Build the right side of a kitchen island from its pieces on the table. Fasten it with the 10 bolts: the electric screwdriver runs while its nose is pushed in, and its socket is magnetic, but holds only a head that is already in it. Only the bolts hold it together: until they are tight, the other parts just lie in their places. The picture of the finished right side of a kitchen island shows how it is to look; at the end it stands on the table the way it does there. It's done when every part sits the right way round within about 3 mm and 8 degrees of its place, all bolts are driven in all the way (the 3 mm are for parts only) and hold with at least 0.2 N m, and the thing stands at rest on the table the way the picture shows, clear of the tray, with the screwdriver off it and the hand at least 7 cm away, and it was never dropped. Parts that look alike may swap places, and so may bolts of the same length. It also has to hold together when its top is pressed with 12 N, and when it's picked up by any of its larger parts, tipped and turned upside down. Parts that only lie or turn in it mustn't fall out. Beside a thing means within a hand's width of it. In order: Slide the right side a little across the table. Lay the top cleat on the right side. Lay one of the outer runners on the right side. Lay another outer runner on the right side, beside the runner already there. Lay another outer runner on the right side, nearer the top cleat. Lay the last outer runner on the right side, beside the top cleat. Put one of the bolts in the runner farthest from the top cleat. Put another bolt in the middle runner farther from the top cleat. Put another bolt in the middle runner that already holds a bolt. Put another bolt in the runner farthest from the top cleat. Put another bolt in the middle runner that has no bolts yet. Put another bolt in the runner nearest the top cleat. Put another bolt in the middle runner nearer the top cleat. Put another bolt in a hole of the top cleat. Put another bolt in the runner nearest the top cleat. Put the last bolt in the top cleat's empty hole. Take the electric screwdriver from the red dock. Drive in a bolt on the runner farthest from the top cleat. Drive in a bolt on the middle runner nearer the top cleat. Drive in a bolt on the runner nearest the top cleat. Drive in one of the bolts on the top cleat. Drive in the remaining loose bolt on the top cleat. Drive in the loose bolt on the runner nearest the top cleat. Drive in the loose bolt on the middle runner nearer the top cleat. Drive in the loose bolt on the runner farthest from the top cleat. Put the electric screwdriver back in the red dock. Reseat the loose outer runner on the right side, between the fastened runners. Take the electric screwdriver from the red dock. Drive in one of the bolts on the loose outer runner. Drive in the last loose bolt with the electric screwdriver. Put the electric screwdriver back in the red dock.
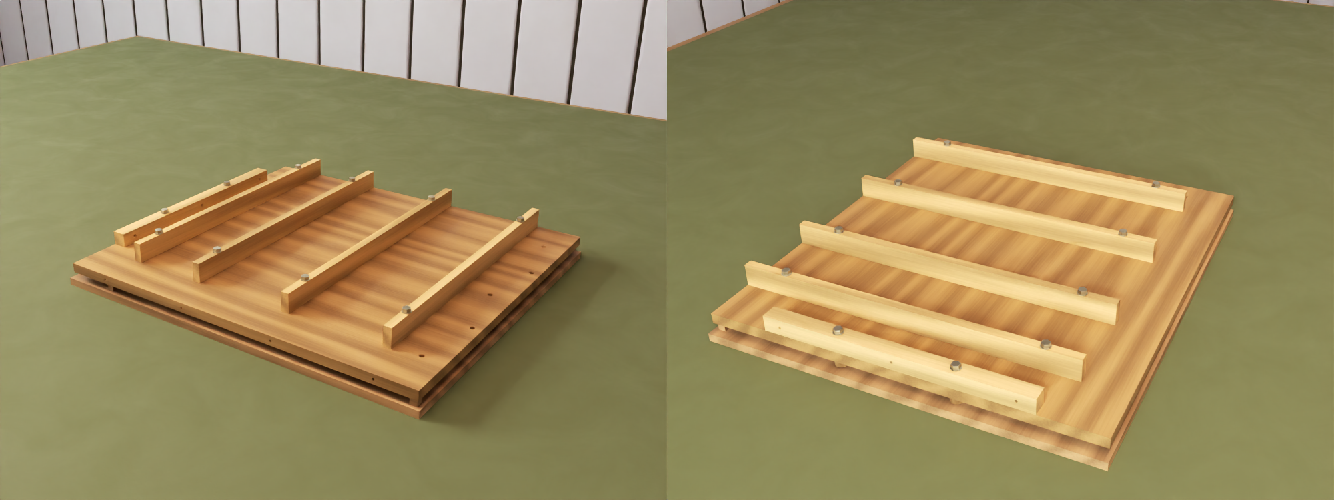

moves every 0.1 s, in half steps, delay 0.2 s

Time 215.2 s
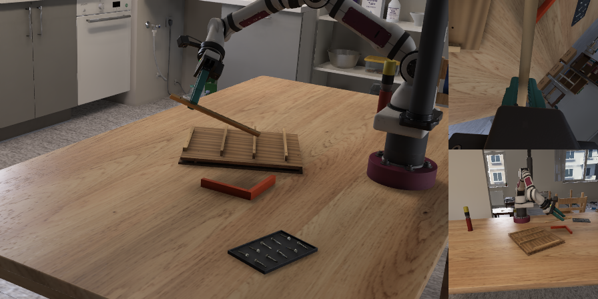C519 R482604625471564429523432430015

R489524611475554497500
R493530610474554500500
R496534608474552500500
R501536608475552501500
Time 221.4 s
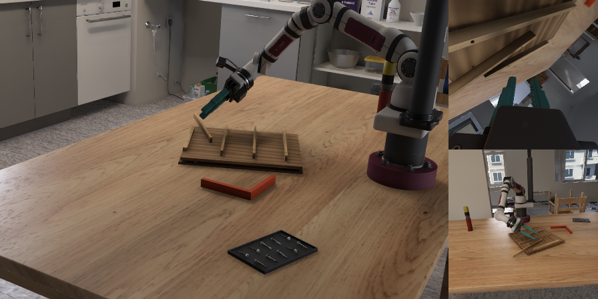C519 R488622667442555440521439424023

R515512479539450506500
R514512484537450507500
R514512492537450507500
R514512496537450507500
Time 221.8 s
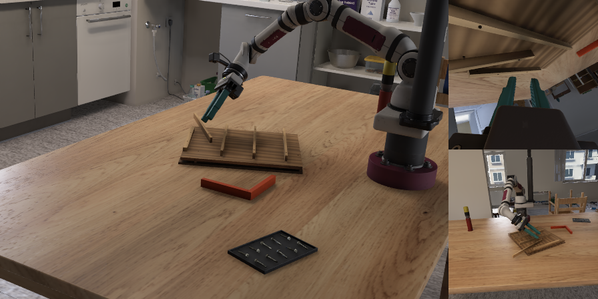C519 R492626662460570440552464423023

R511512503537450507500
R509512506536448506500
R506510513536448506500
R503510517536448506500
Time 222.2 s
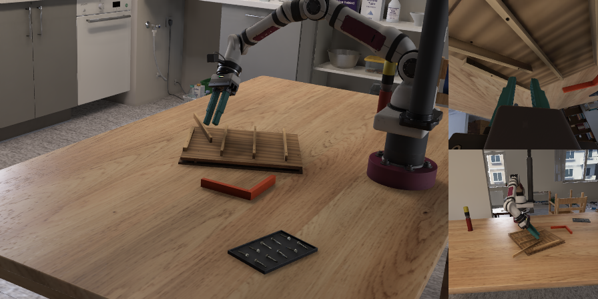C519 R496629663476583449579486440023

R500508519536448506500
R496508524538448505500
R494504528537450503500
R490502530534452502500
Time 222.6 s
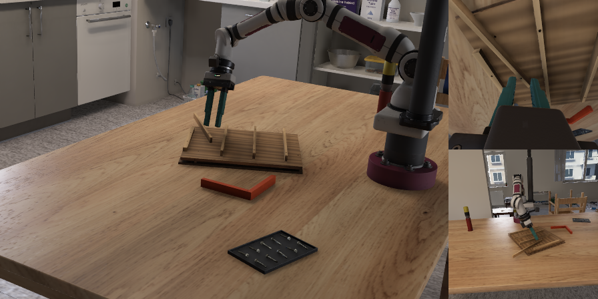C519 R496631668488593466596502472023

R489502528532454502500
R485502526532458502500
R486502523526466500500
R488502519519474500500
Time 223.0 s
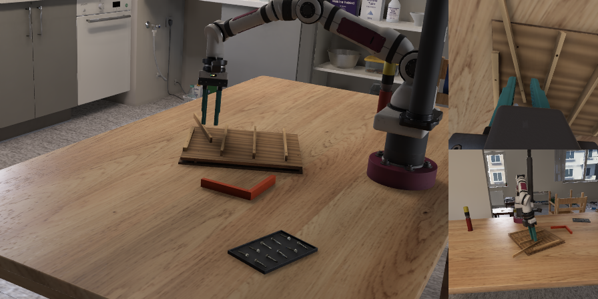C519 R494632675495599486600506507023

R491500512513482502500
R495498508510488501500
R498500504
hold
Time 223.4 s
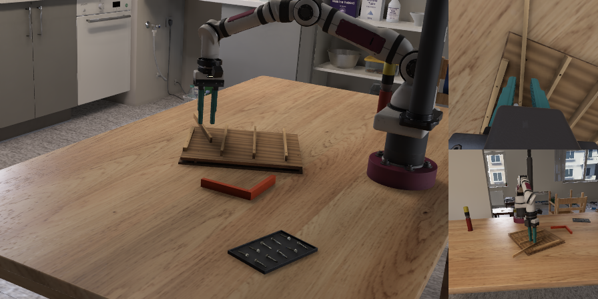C519 R492632679495600498597505525023

hold
hold
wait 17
R500506500
R498514501
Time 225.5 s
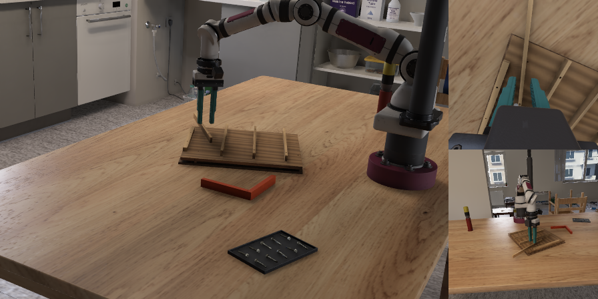C519 R492632680495600500596505526023

R497522499
R499528498
R499524498500502500500
R500516500
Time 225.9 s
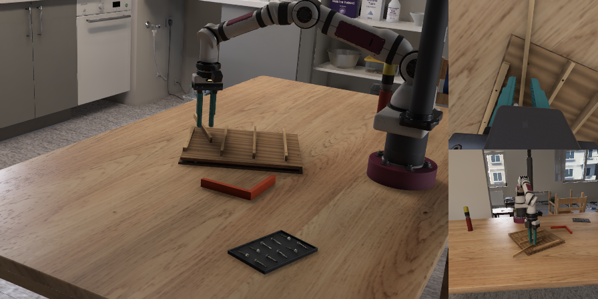C519 R492636680496600499596504526023

R500508500
hold
R500502500
hold
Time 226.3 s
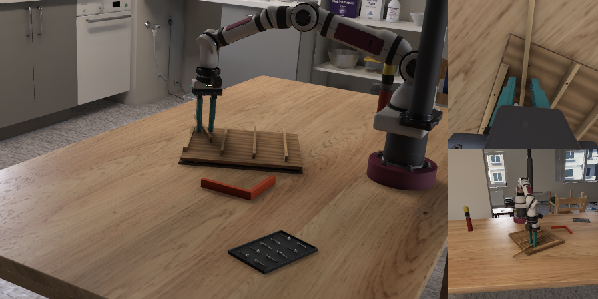C519 R491639680496600500597504526023

hold
R500500500500500500477
hold
hold
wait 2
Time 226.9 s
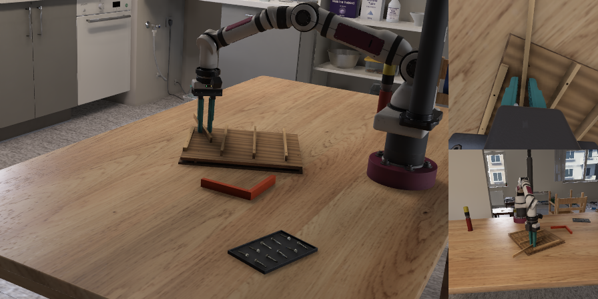C519 R492639680496600500597504526006

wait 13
R500494500500498500500
R500490500500496500500
R500486500500492500500
R500484500500484500500
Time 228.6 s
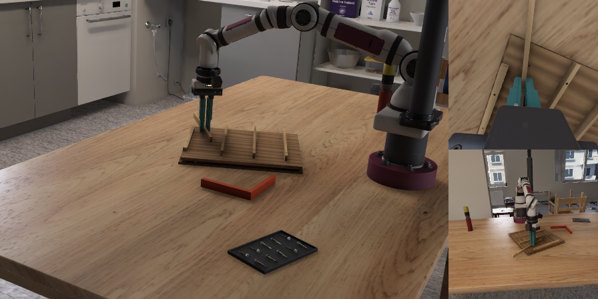C519 R491638680495600499596505527005

R501482497500472500500
R501482497500462500500
R500484496500452500500
R500488496500444500500
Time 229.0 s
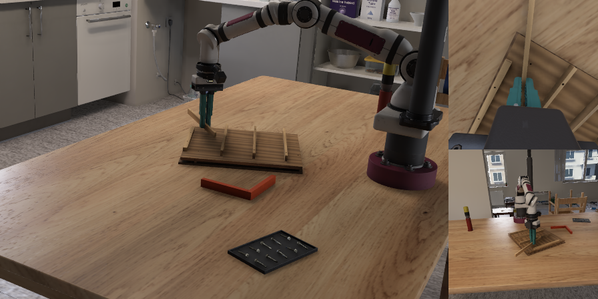C519 R491634679495600499590505544005

R499490494500440500500
R499492494501438497500
R500494496502438499500
R500494496500438500500
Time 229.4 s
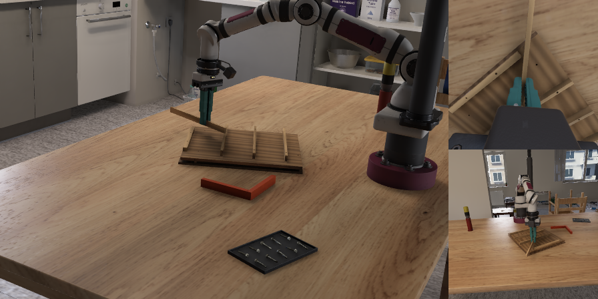C519 R490632678497600497564504577005

R500494496500438500500
R500496496500438500500
R500498496500438500500
R499498494500438500500
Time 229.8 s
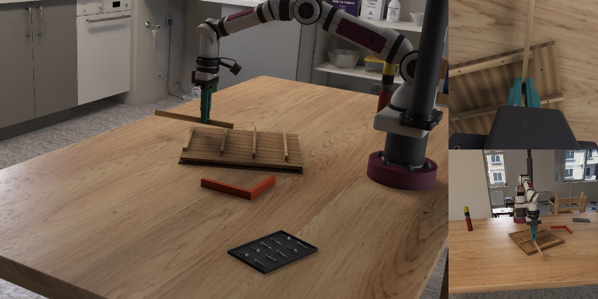C519 R490631677498600496524504597005

R499498494502438499500
R500500496502438499500
R500502496500438500500
R501502494500438500500
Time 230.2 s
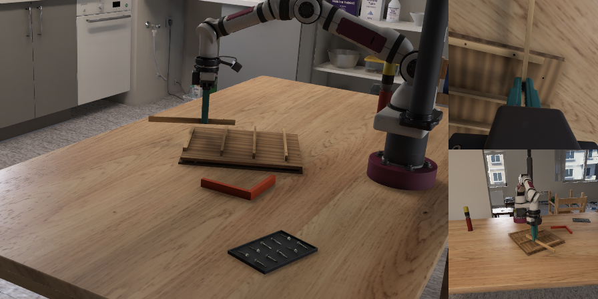C519 R489631676500600496479504598005

R500502496500438500500
R500504496500438500500
R499506494500438500500
R499506494500438500500
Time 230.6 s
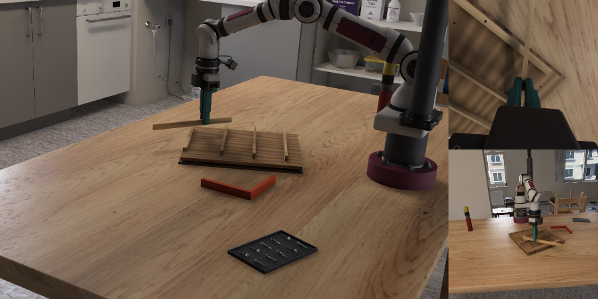C519 R489631674502600496439504579005

R499506494500438500500
R499508494500438500500
R500510496500440500500
R500512496500444500500
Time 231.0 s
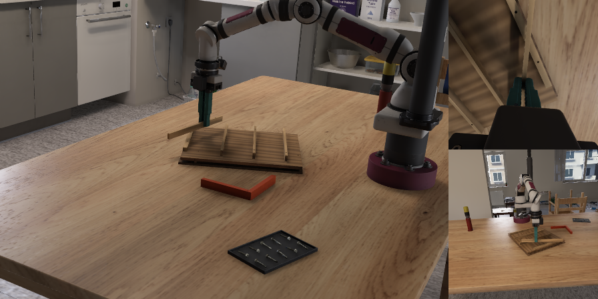C519 R489633672504600497411504544005

R500514496500452500500
R501514497500462500500
R500514500500474500500
R500512500501484502500
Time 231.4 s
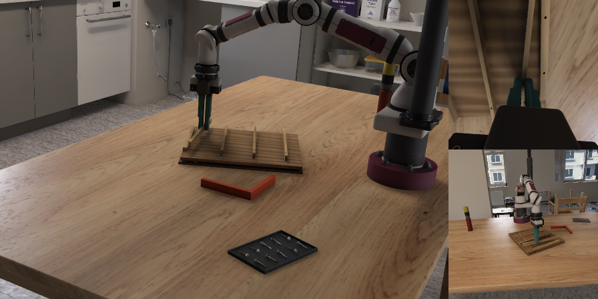C519 R489636671504600499401505511005

R499510498501492502500
R499506498
R500504500
hold
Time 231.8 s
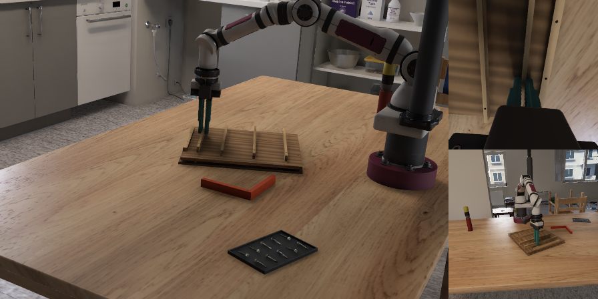C519 R489638670504600499400504503005

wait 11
R500502500
R500506500
R500506500
R500504500
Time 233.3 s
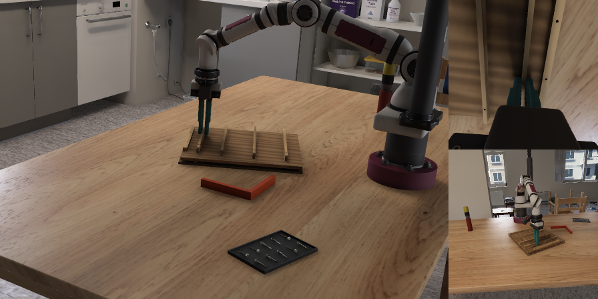C519 R489638670504600499400504503005

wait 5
R500502500500500500514
R500502500500500500512
hold
hold
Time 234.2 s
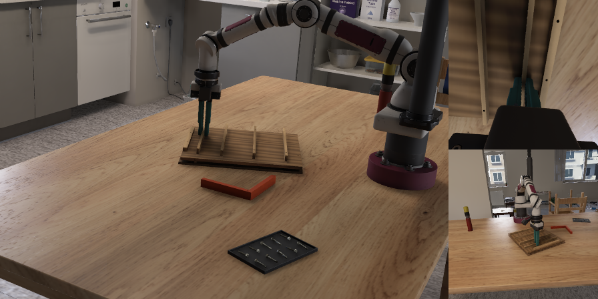C519 R489639670504600499400504503009

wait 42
R500496500
R500490500
R500482500
R499474498
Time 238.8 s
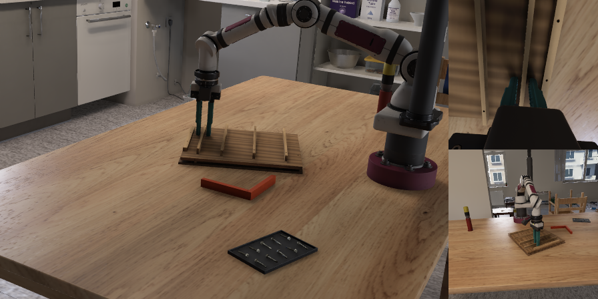C519 R489638670504600499400504503017

R497470492499504498500
R497472483497508499496
R493478462494518499500
R490486443494528499500
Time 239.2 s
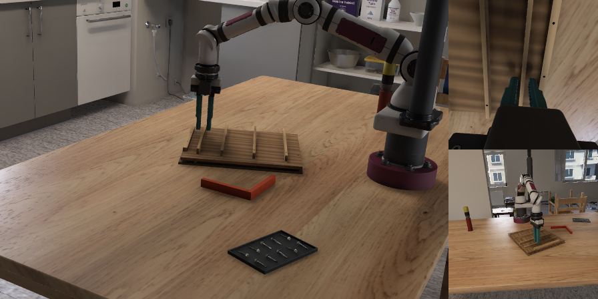C519 R489633669504600499400504505017

R487494419491538496500
R488498401488546496500
R488500390487550494500
R492500385486552492500
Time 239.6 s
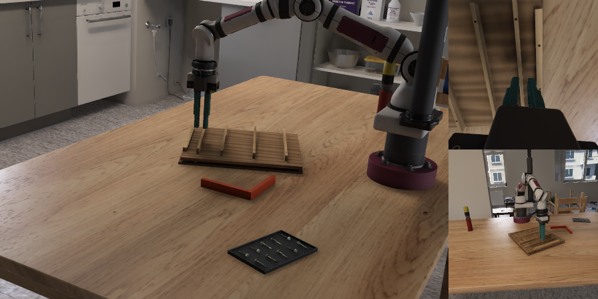C519 R486631656505600493404506526013

R496500383486552490500
R498500383488552489500
R501502384489552486500
R507502385488552484500
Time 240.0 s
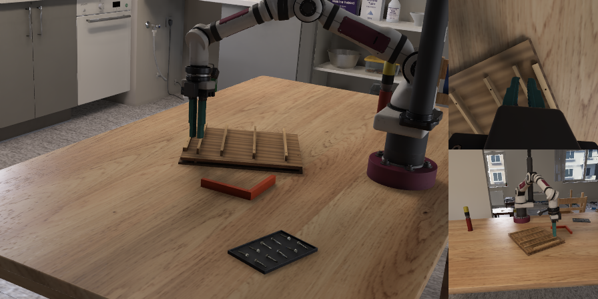C519 R485631632506598483421515559013

R509500386488552484500
R513500384488550481500
R515500385492550479500
R519502387492550476500
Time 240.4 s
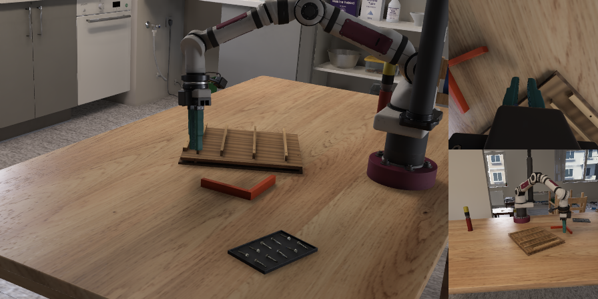C519 R487631609509596474449527582013

R524502386492548476500
R528502386494548475500
R531500387495548473500
R535500389496546472500
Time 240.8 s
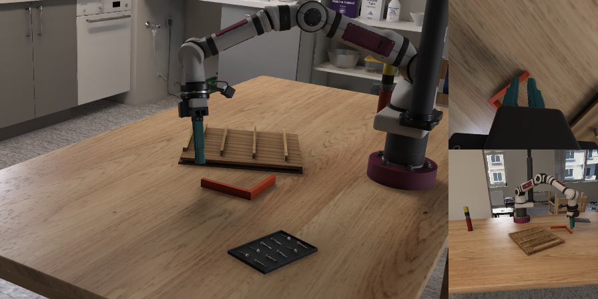C519 R492631586514593466485536592013

R539500391500544469500
R541500392502544468500
R544498393502544468500
R547498393503544467500
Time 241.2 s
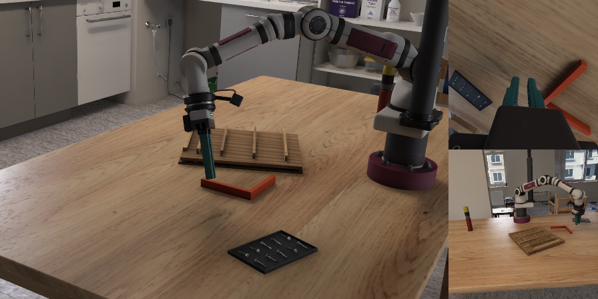C519 R500631563521590461523534591013

R549498397505542466500
R550500403507540465500
R547500417507534470500
R541498433506528475500
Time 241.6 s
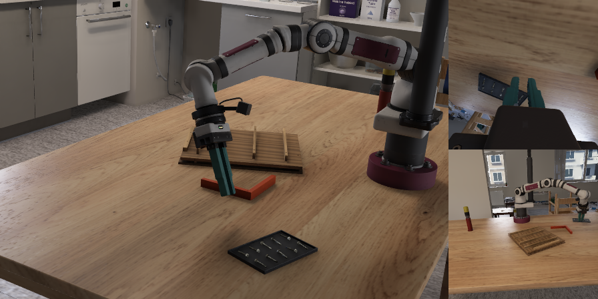C519 R511631542529586457556521580013

R528498454503520482500
R518500472503512489500
R509500488
R502500496499502498500
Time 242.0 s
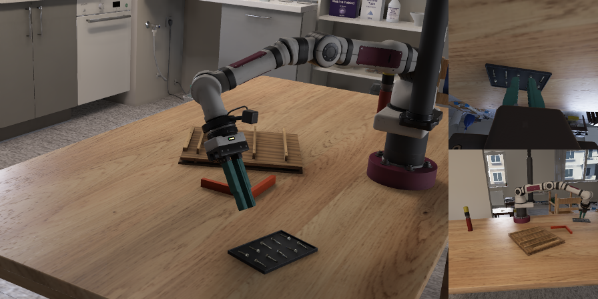C519 R519630530535583456572507569013

hold
hold
hold
hold
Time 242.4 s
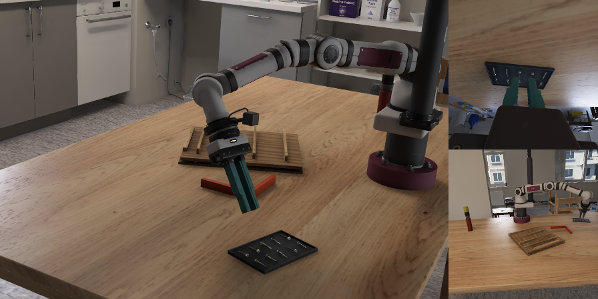C519 R520630529535582455573506568013

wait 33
R503502498499500498500
R508504495495500496500
R518510491489502490500
R529514487483504484500
R539520483477506479500
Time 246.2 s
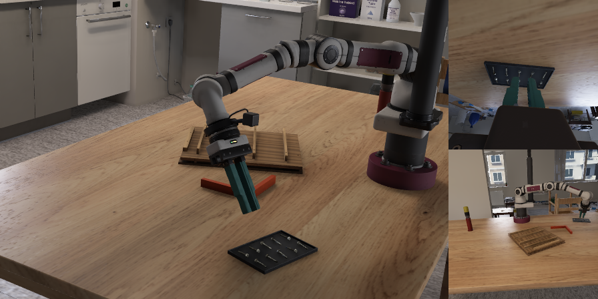C519 R521631528537580453573506568013

R542522484475508478500
R535522485476508480500
R526520489481508484500
R517518494488504489500
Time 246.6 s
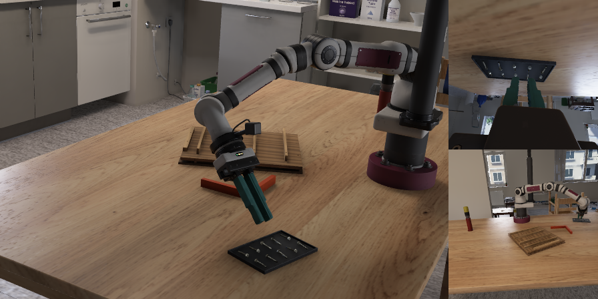C519 R530635524545566440577505563013

R510512496494502494500
R505506497
R502504499
hold
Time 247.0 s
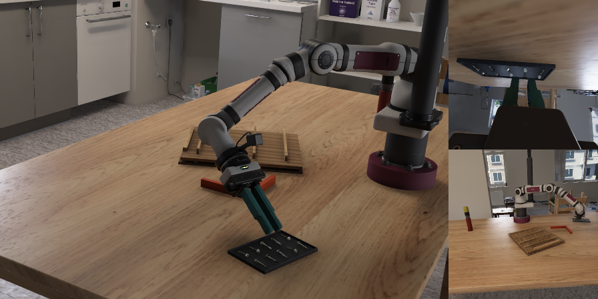C519 R533637522547558433579505561013

hold
hold
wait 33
R501504502
R501510502500498500500
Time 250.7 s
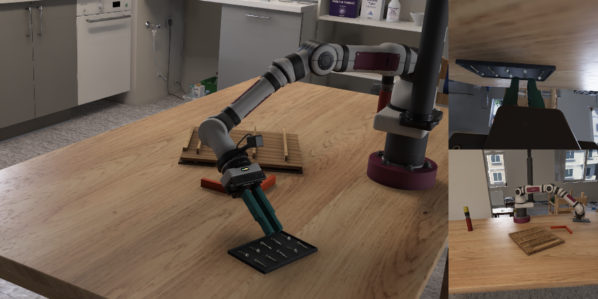C519 R533638522547558434579505561013

R499512503
R500512500
R500510500
R500508500
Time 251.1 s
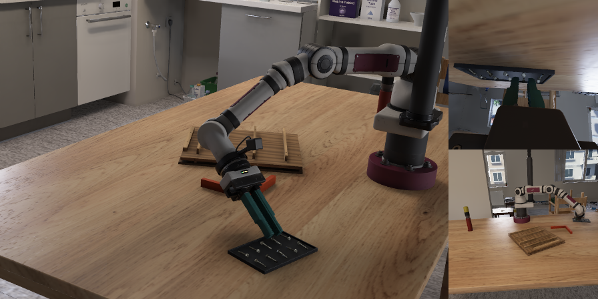C519 R533640522548558434579505561013

R500506500
hold
hold
hold
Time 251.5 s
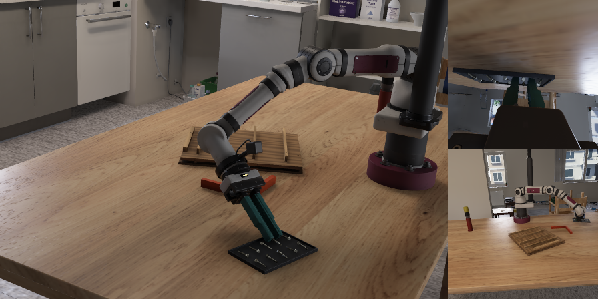C519 R533641522548558434579505561013

hold
hold
hold
hold
R500502500
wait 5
R500502500500500500496
hold
hold
R500502500500500500497
hold
R500502500501500502497
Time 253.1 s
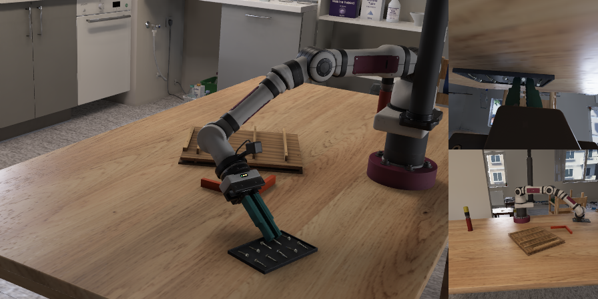C519 R533641522548558434579505561007

hold
hold
R500502500500500500500
hold
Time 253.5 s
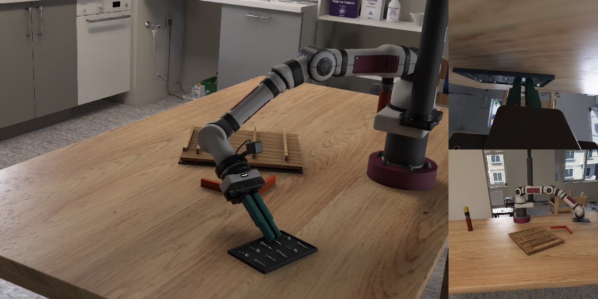C519 R533641522548558434579505561006

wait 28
R500500500
R500496500
R498488501
R498482504502502499500
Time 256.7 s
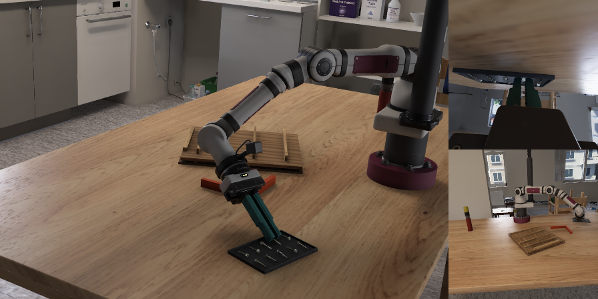C519 R533641522548558434579505561006

R498480515507506496500
R495480529514508492500
R490484549523514488500
R489490566530520484500
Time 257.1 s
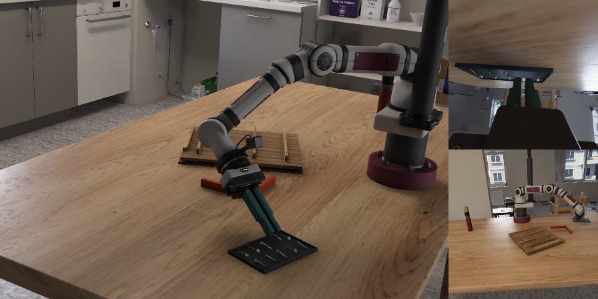C519 R533638524547559434581502559006

R489492585537526480500
R489492596542530476500
R492492604546534476500
R497492605548536475500
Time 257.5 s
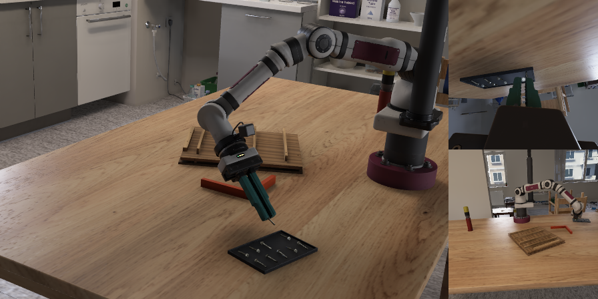C519 R530635539545567441588480543006

R500492606548538475500
R502494605548538475500
R504494606547538478500
R509492605548538479500
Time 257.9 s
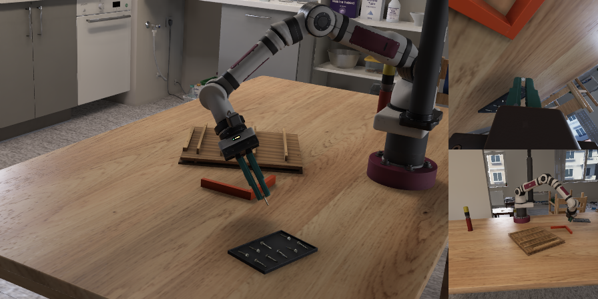C519 R530633561543577453589456508006

R511492606548540479500
R513492605547542480500
R517492603548542482500
R518490602546542483500
